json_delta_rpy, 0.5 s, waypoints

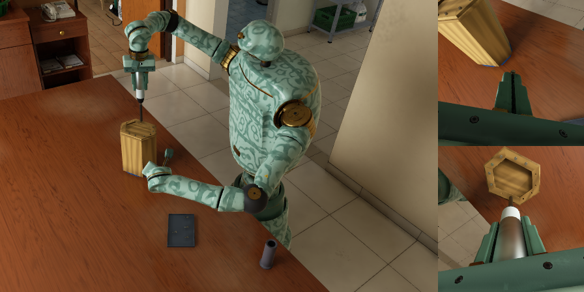R 499 -199 361, 0 0 -100, 99 -17 0, 31. L 514 74 164, -23 -77 -59, -68 56 -47, 2. Base. Camera 835 1080 1133, -38 -69 -62, -90 42 9

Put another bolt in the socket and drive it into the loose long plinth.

{"right": {"position": {"x": 0.2, "y": 0.9, "z": -4.8}, "rotation": {"roll": 0.0, "pitch": 0.2, "yaw": 0.0}, "grip": 0.00}, "left": {"position": {"x": 27.0, "y": -49.7, "z": 57.4}, "rotation": {"roll": -15.4, "pitch": 29.6, "yaw": 6.9}, "grip": 0.04}}
